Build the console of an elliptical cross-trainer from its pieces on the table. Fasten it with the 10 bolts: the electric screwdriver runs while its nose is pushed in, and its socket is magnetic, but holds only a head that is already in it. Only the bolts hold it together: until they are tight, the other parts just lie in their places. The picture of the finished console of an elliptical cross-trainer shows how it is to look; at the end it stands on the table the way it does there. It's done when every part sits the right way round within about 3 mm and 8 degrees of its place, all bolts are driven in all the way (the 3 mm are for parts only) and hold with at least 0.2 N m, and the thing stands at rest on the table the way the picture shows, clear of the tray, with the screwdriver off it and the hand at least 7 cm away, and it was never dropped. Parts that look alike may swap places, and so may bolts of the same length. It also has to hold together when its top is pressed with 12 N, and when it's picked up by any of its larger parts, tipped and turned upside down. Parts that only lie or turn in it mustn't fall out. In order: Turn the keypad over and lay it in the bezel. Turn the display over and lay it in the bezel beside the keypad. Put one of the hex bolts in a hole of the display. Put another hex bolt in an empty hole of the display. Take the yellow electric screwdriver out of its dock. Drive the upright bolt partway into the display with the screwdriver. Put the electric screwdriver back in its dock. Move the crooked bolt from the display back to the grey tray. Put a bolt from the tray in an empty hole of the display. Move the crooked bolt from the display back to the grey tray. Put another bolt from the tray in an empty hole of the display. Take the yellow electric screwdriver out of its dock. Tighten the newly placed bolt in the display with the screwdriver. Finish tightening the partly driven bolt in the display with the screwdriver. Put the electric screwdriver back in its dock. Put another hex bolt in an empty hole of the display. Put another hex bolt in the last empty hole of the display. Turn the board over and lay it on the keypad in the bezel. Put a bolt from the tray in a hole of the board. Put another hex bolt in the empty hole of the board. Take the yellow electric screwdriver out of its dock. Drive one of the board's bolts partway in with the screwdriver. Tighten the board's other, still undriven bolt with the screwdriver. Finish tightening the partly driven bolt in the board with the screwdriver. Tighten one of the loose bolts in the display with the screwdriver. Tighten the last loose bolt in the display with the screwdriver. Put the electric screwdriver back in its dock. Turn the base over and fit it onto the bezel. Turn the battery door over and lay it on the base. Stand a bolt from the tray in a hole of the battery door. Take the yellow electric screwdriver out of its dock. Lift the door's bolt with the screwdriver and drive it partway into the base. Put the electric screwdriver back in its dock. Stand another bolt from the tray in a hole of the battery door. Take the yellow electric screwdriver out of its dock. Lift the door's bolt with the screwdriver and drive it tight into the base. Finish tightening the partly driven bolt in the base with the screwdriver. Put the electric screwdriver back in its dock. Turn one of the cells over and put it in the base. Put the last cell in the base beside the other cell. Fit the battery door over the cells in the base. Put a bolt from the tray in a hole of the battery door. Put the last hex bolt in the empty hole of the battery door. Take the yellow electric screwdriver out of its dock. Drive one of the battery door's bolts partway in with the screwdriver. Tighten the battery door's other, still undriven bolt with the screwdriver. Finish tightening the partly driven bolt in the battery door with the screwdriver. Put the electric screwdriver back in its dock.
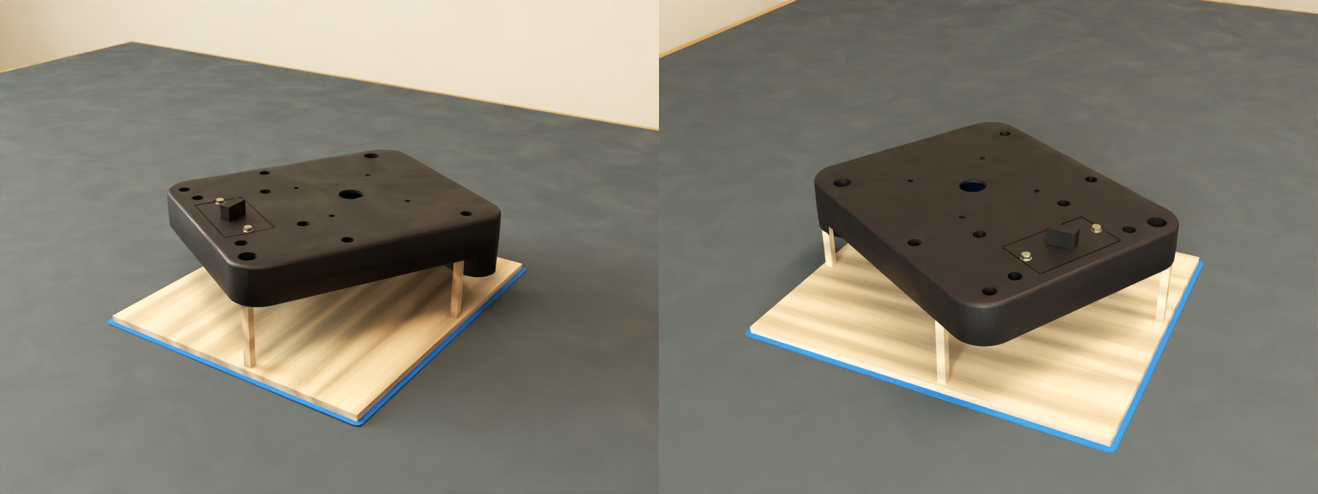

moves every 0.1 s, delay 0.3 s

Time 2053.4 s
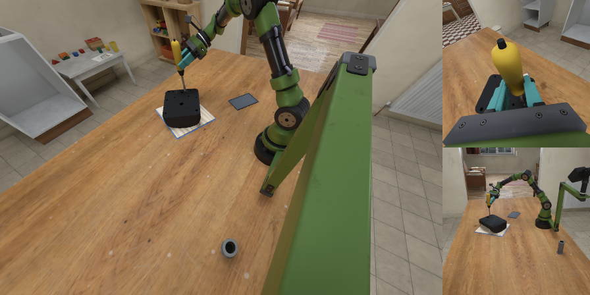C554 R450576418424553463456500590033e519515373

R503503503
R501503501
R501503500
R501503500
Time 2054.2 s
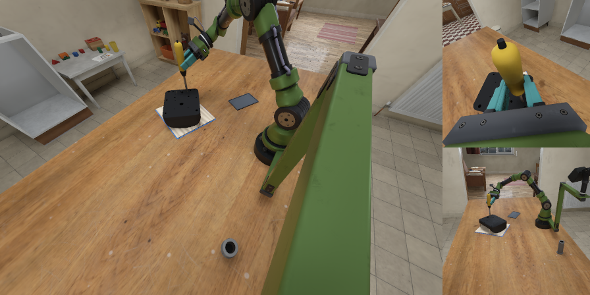C554 R452578420423552463456500590033e519516374

hold
hold
R500503499
R500501499
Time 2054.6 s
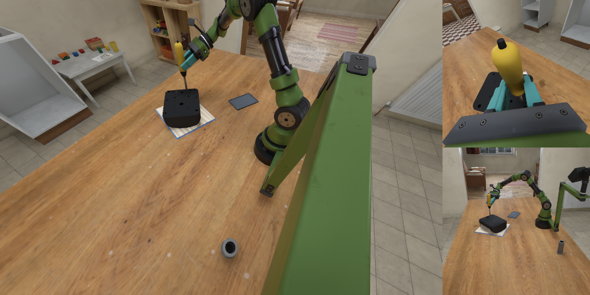C554 R452579420423552463456500590033e519517375

hold
hold
hold
hold
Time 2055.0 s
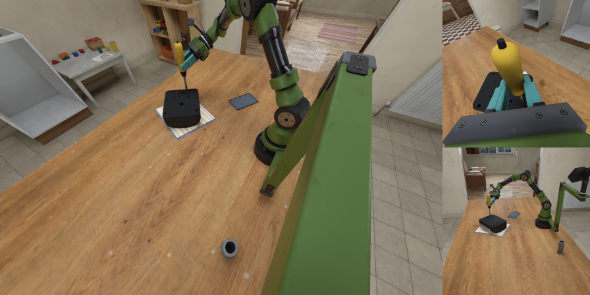C554 R452579420423552463456500590033e519516374

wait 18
R500502500
R500504500
R500505500
R501505500
hold
R501504500
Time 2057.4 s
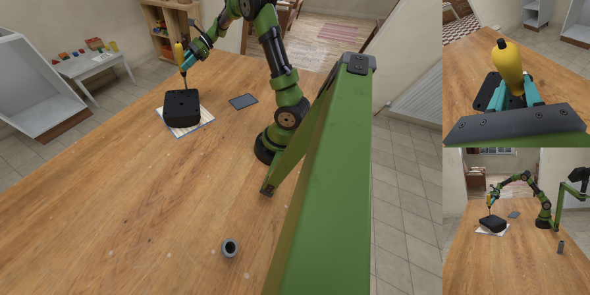C554 R452579420423552463456500590033e519517375

hold
hold
hold
hold
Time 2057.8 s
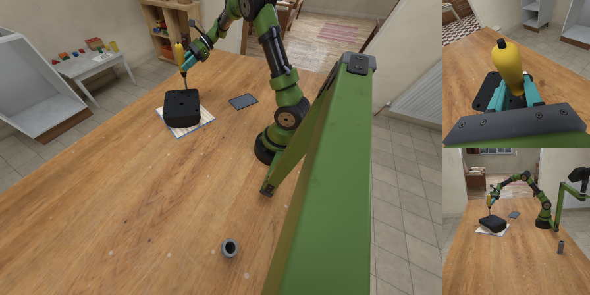C554 R452580420423552463456500590033e519517375

hold
hold
hold
hold
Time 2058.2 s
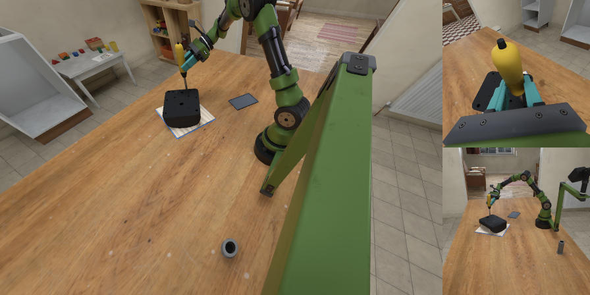C554 R452580420423552463456500590033e519517375

hold
R500502500
R500499500
R499498499
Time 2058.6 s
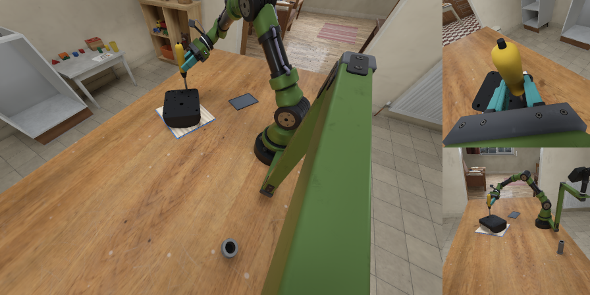C554 R452580420423552463456500590033e519517375

hold
hold
hold
hold
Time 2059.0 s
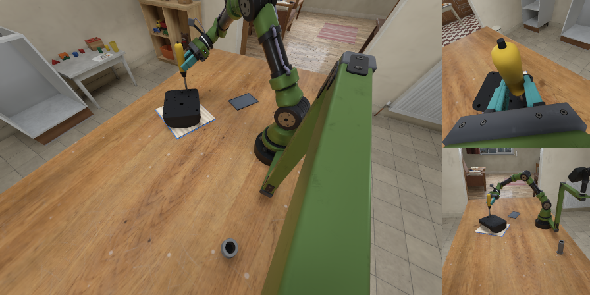C554 R452579420423552463456500590033e519517375

hold
hold
hold
hold
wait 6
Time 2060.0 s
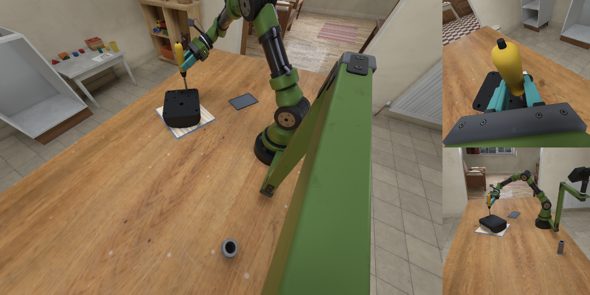C554 R452579420423552463456500590033e519517375

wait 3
R500497500
R499489499500500500500
R498482499
R499486500
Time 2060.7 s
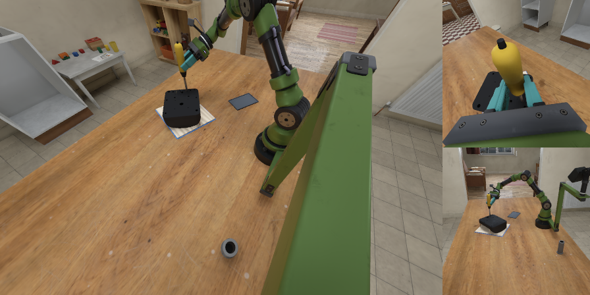C554 R452579420423552463456500590033e519517375

R500493501
hold
hold
hold
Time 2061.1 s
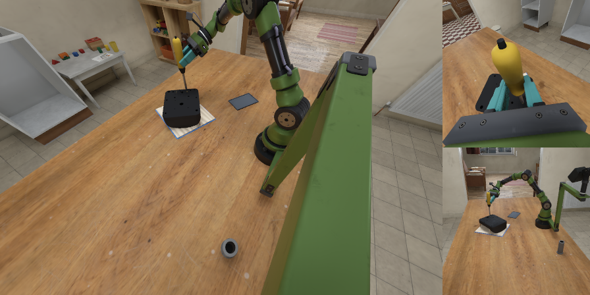C554 R452575420424553463456500590033e520515373

hold
hold
hold
hold
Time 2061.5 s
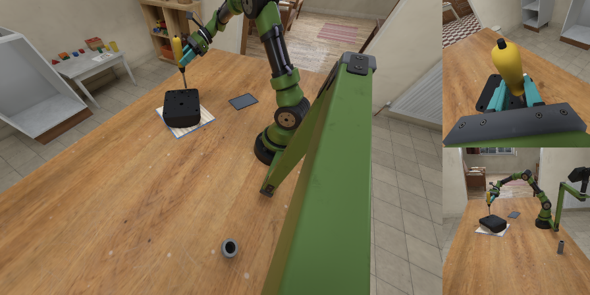C554 R452574420423553463456500590033e520515373

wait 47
R498499499
R495498498
R489498497
R482499495
R477500494
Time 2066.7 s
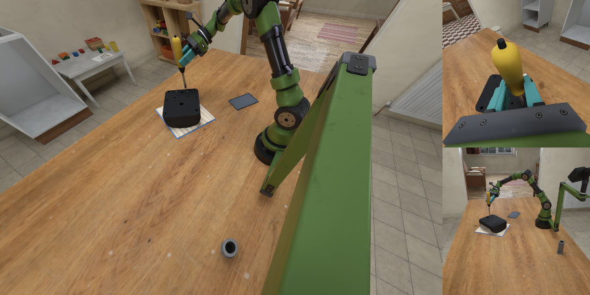C554 R451574420423553463456500590033e520515373

R476499494
R480500496
R486500498500501500500
R492502499
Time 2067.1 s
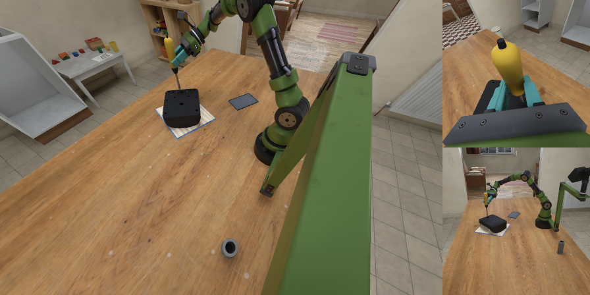C554 R443574417424553463456500590033e517517372

R496504500500500500500
R499505500
R500504500
R500502500
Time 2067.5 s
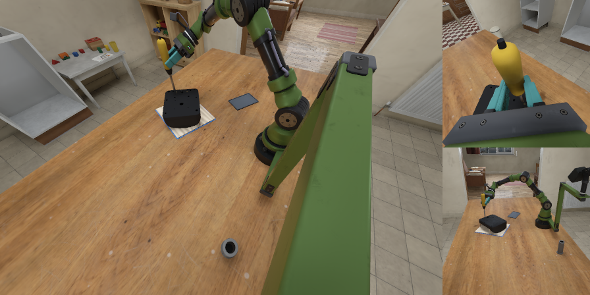C554 R437575416424553463457500590033e514518372

hold
hold
hold
hold
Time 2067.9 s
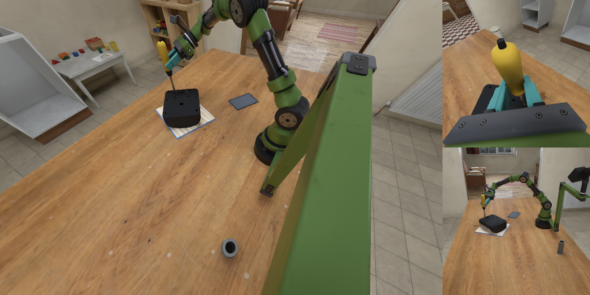C554 R437576416424553463457500590033e514519372

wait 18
R501500501
R503500506496500501500
R505500512492500502500
R506501514491500503500
R505501512492500503500
R503501510494500503500
R501501507495500502500
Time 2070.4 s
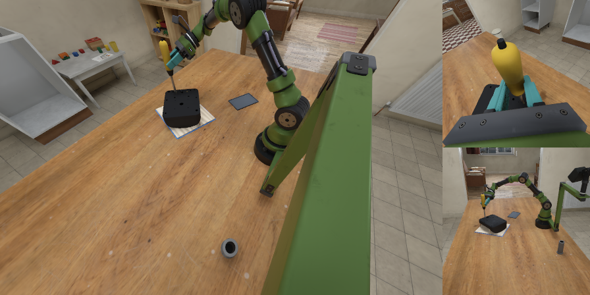C554 R438577419423550460457505590033e513521376

R501501505
R501500503498500501500
R501500502
hold
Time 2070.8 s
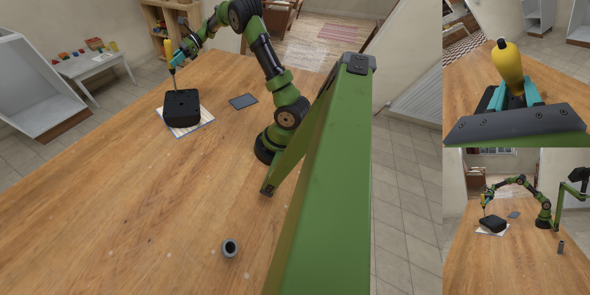C554 R440578424421543455456512589033e513526382

hold
hold
hold
hold
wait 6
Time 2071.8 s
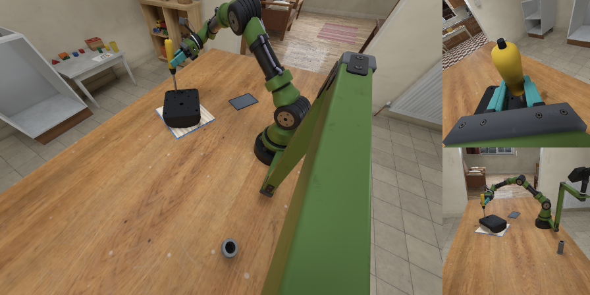C554 R440578424421542455456513589033e513526383

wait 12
R501500499
hold
R499500499
R499501499
R500502500
R501502500
R501502500
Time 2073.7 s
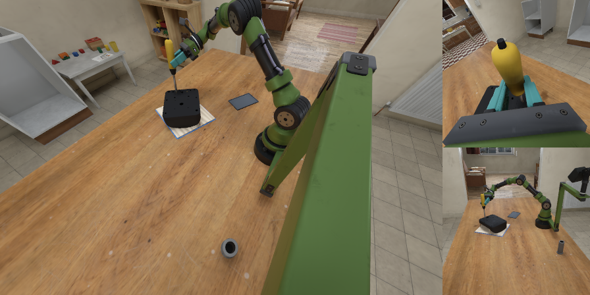C554 R440578424421542455456513589033e513526383

R501503499
R500504499
R500505499
R500505499
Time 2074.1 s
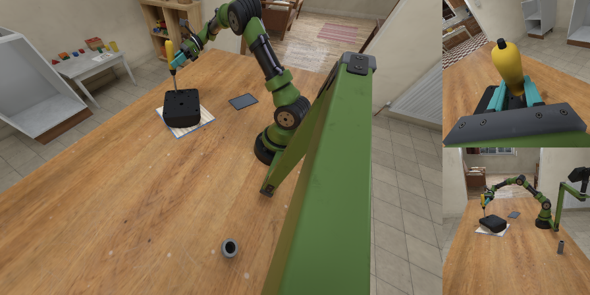C554 R440579424421541455456513589033e513526383

R500505499
hold
R500503499
R500501500
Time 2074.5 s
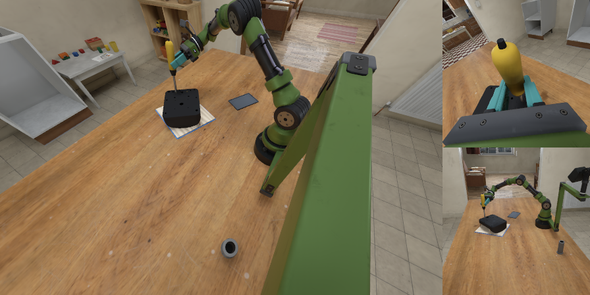C554 R440579424420541455456513589033e513526383

hold
hold
hold
hold
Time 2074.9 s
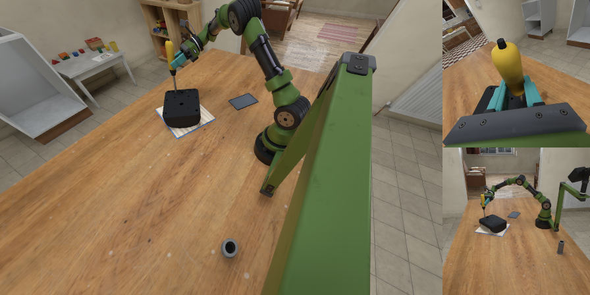C554 R440579424421541455456513589033e513527383

hold
hold
hold
hold
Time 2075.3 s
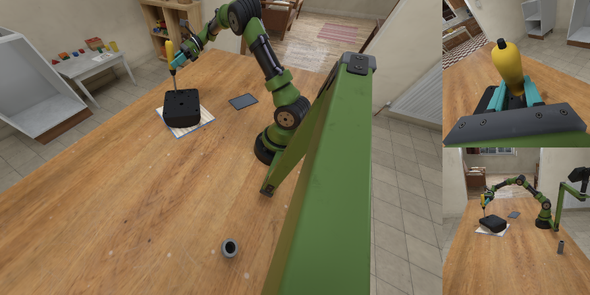C554 R440579424421541455456513589033e513527383

hold
hold
hold
hold
hold
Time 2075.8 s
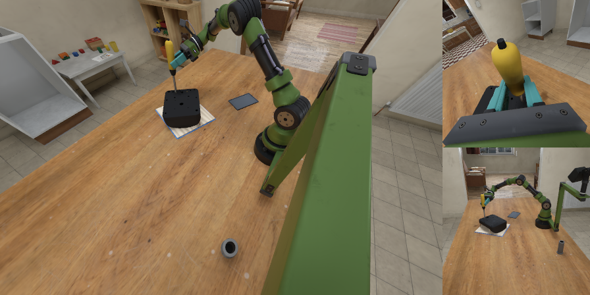C554 R440579424420540455456513589033e513527383

hold
hold
hold
hold
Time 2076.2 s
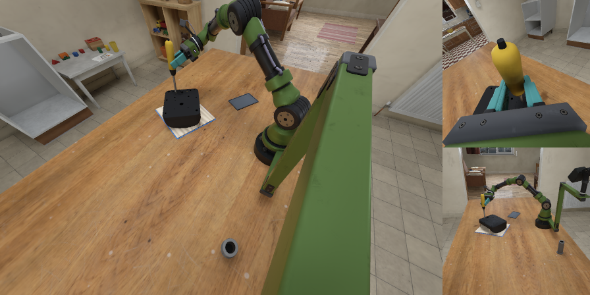C554 R440579424420540455456513589033e513527384

R500501500500500499500
R500499500500500500500
hold
R500498500
hold
R500497501
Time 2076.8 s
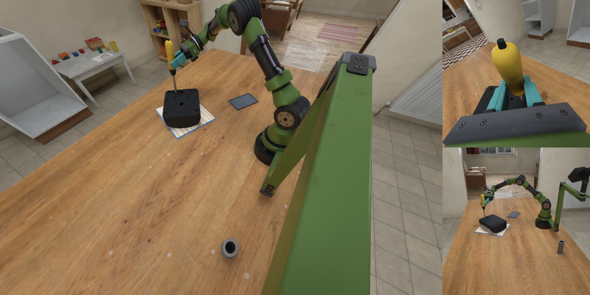C554 R440579424420540455456513589033e513527383

R500496501
R500496500501500500500
R498495496505500499500
R497494492508500497500
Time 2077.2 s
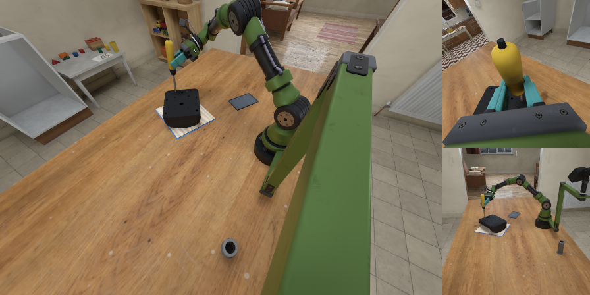C554 R440578424421541455456513589033e513526383

R497494490508500497500
R497497491507500497500
R497498494506500498500
R499498497504500499500
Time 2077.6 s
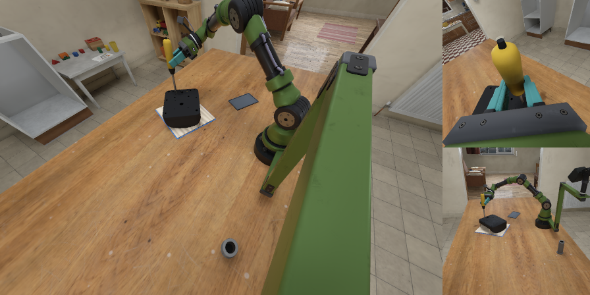C554 R439577423422545458456508590033e514524380

R500498498503500499500
R500499498502500499500
R499499499
hold
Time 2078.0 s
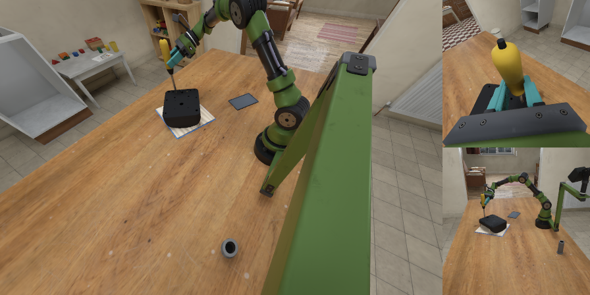C554 R438576420423552462457501590033e514520375

hold
hold
hold
hold
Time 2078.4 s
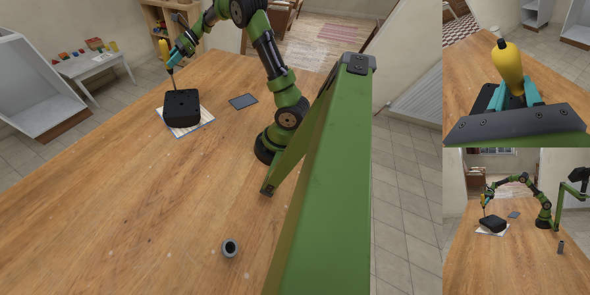C554 R438576419424553463457500590033e514520374

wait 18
R498498501
R496497503
R495498503
R496501502
R497503501
R499503500
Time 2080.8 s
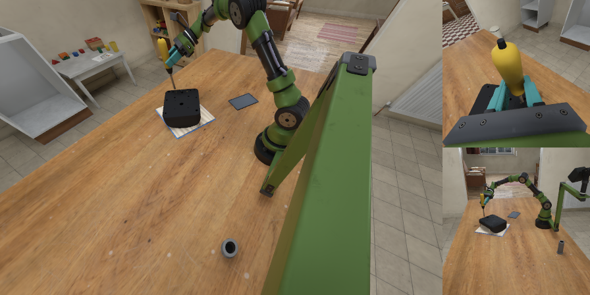C554 R436575420424553463457500590033e513520375

hold
hold
R500499500
hold
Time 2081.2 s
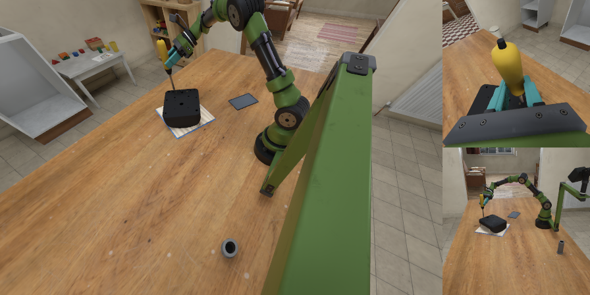C554 R436576420424553463457500590033e512522375

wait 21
R501500503497500500500
R503500507492500499500
R504501508490500499500
R504502508491500499500
R503502506493500500500
R501501504495500500500
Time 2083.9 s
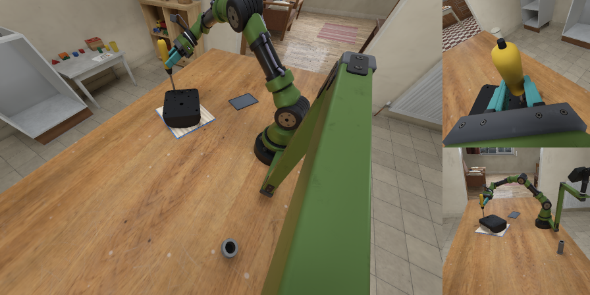C554 R436577422424552460456505590033e512523378

R500501503496501500500
R500501502497500500500
hold
hold
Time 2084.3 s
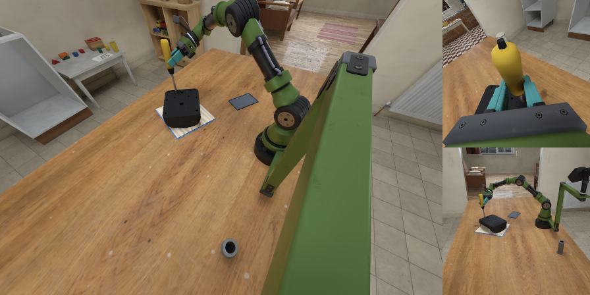C554 R437578424425548455457516589033e512527383

hold
hold
hold
hold
hold
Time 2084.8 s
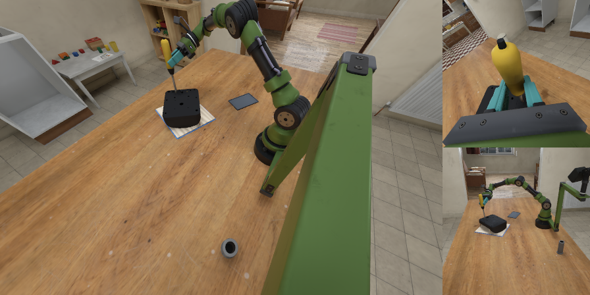C554 R437578425425547453457518588033e511529384

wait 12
R500499499
R500500499
hold
R499501500
hold
R500501499
R501501499
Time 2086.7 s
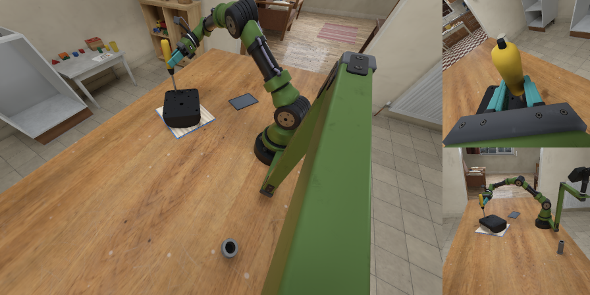C554 R437578425425547453457518588033e511528384

R501502499
R501503500
R501504500
R501505500
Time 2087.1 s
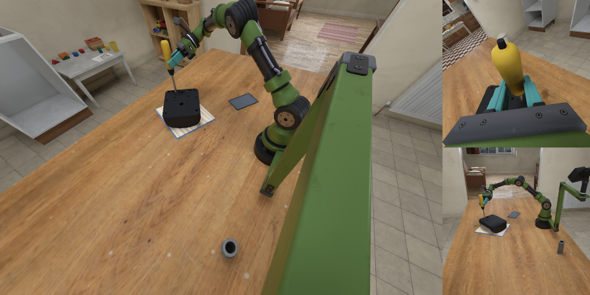C554 R437579424425547454457518588033e511528384

hold
hold
hold
R500502500
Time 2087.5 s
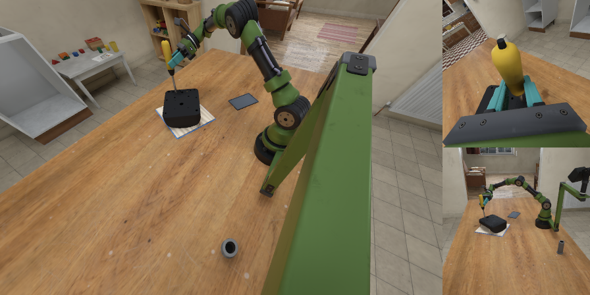C554 R437579424424546453456518588033e511528384

R500501500
R500502500
hold
hold
hold
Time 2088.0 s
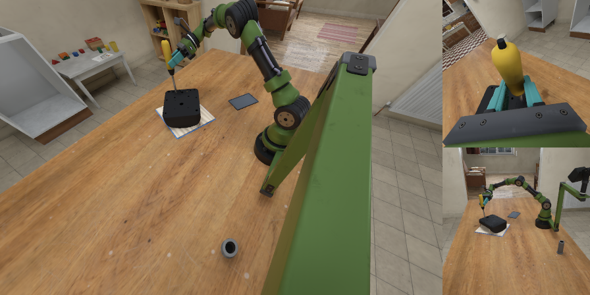C554 R437579425425546453456518588033e511528384

hold
hold
hold
hold
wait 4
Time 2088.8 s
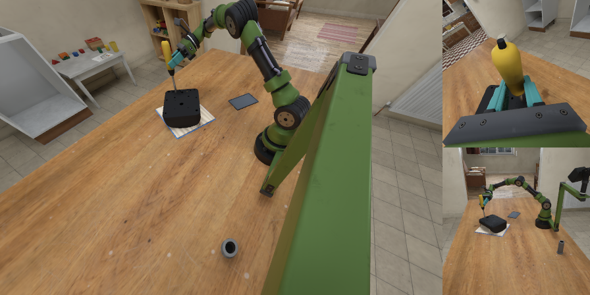C554 R437579424425546453456518588033e511529384

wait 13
R500500499502500500500
R501499495505500500500
R501499491508500500500
R501499489509500501500e500487482
R501499490509500501500
R501500492507499500500
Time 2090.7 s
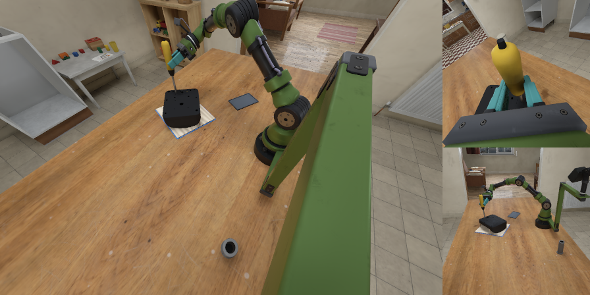C554 R437579424424547455457515589033e512527382

R501500494505499500500
R501500496503500500500
R500500498502500500500
hold
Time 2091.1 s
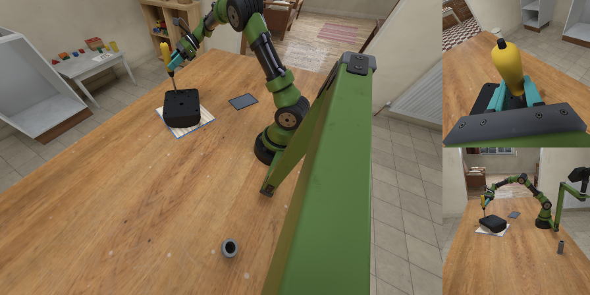C554 R438579419424552461457503590033e512522376

hold
hold
hold
hold
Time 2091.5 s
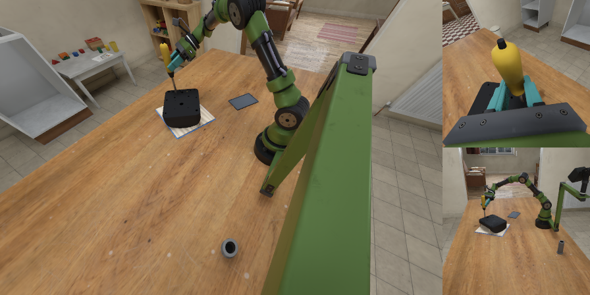C554 R438579418424553463456500590033e513520374

hold
hold
hold
hold
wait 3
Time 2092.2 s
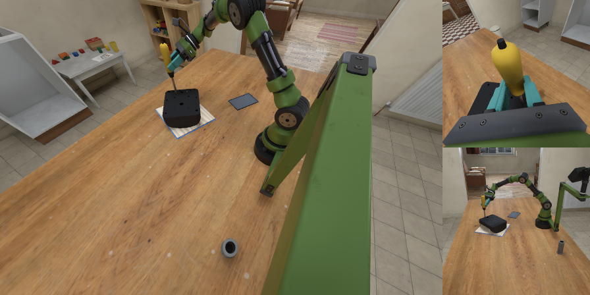C554 R438579418424553463456500590033e513520374

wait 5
R500500498
R499500497
R500501497
R502500498
R502500499
R502501501
R501501502
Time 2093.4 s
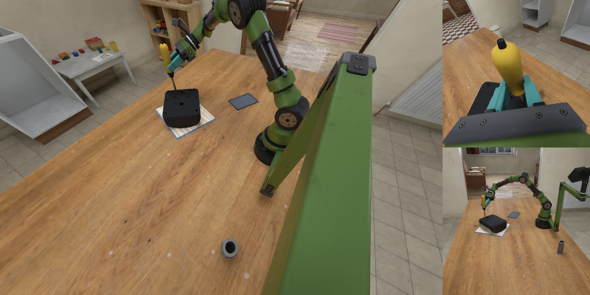C554 R438579418424553463456499590033e513520373

R501501503
R500501502
R499502502
R498502501
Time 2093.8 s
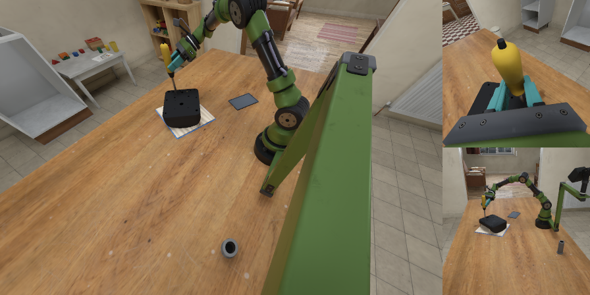C554 R438579418423552463456500590033e513520374

R498502499
R499501498
hold
R500501498
